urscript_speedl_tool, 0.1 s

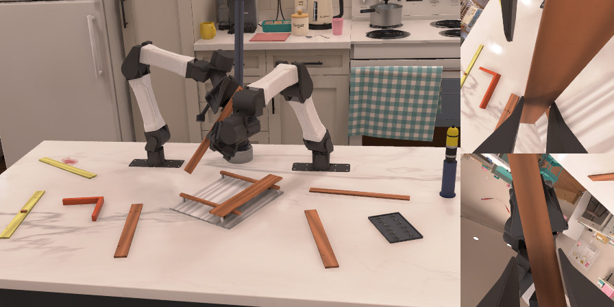R -66 606 1801, 19 22 -96, 68 68 29, 41. L -94 661 1751, -70 54 47, 69 68 23, 26. Camera 1634, -2 38 93, 100 6 0

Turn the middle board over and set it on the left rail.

speedl(in_tool([0.071, -0.030, -0.049, -0.04, 0.10, -0.10]), a=5) # right
rq_move(106) # right
speedl(in_tool([-0.069, 0.024, -0.004, -0.14, -0.37, 0.36]), a=5) # left
rq_move(183) # left
